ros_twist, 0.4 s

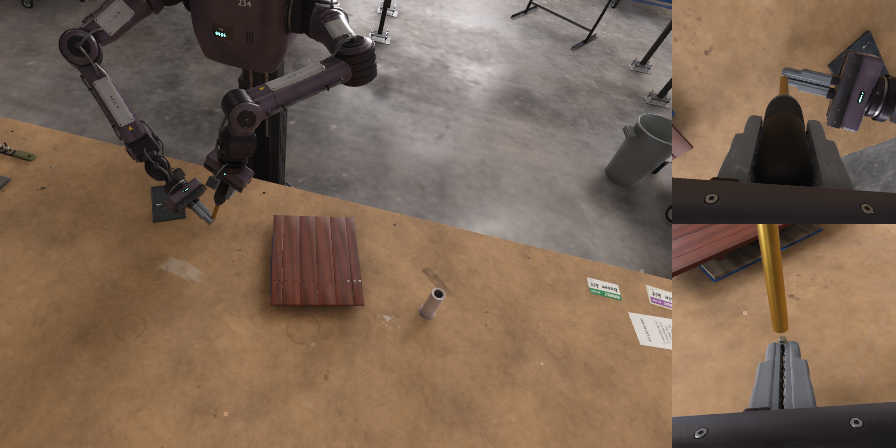R 503 35 43, 30 83 -47, 94 -34 0, 2. L 524 98 215, -11 -30 -95, -22 -92 32, 33. Base. Camera 1228 452 1038, -64 -4 -77, -21 97 12

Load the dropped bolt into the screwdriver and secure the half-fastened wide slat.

right_twist: {linear: {x: 0.000, y: 0.000, z: 0.000}, angular: {x: 0.00, y: 0.00, z: 0.00}}
right_gripper: {position: 0.000}
left_twist: {linear: {x: 0.001, y: -0.002, z: -0.009}, angular: {x: 0.00, y: 0.00, z: 0.00}}
left_gripper: {position: 0.001}
cmd_vel: {linear: {x: 0.000, y: 0.000}, angular: {z: 0.000}}
